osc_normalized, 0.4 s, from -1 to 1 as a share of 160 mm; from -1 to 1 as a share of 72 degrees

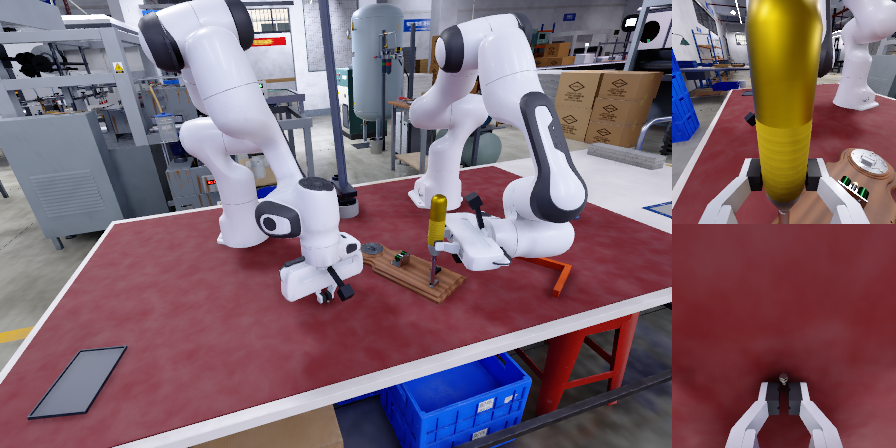R 462 -194 14, 0 0 -100, 28 -96 0, 7. L 523 56 144, -26 -96 4, -97 26 0, 33. Camera 1099 -321 519, -87 22 -44, 28 96 -6

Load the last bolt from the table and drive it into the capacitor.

[0.001, 0.005, -0.009, 0.000, 0.000, 0.000, 0.78, 0.000, 0.000, 0.000, 0.000, 0.000, 0.000, 1.00]
